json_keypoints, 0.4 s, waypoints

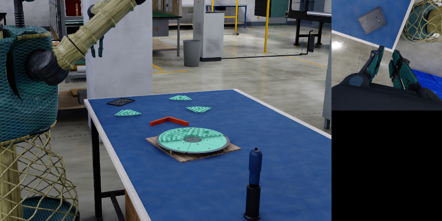R 536 76 276, -1 0 -100, -90 43 1, 24. Base. Camera -916 -1959 646, 67 69 -27, 71 -70 0
{"arm": {"points": [536.4, 75.7, 395.7, 555.4, 66.1, 275.6, 515.6, 85.1, 275.8]}, "base": [0.0, 0.0, 0.000]}

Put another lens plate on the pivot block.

{"arm": {"points": [533.8, 88.7, 396.4, 553.0, 79.6, 276.2, 512.7, 97.6, 276.5]}, "base": [0.1, 0.0, -0.208]}
